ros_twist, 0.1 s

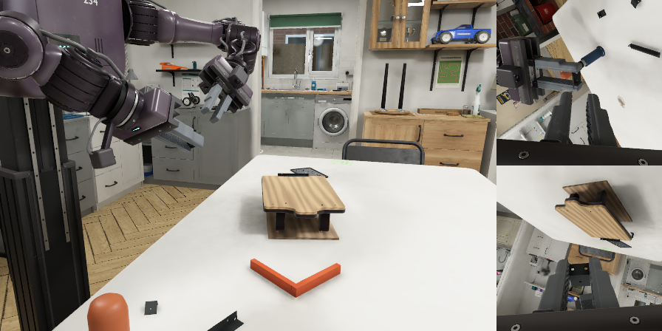R 458 -28 281, 21 84 -51, -93 2 -36, 20. L 438 61 325, 21 -83 -52, 41 56 -73, 15. Base. Camera 859 -492 395, -51 83 -25, 85 52 1

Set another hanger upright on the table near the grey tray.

right_twist: {linear: {x: -0.001, y: 0.047, z: 0.020}, angular: {x: 0.11, y: -0.17, z: 0.07}}
right_gripper: {position: 0.000}
left_twist: {linear: {x: 0.009, y: -0.004, z: 0.009}, angular: {x: -0.17, y: 0.10, z: 0.06}}
left_gripper: {position: 0.015}
cmd_vel: {linear: {x: 0.000, y: 0.000}, angular: {z: 0.00}}
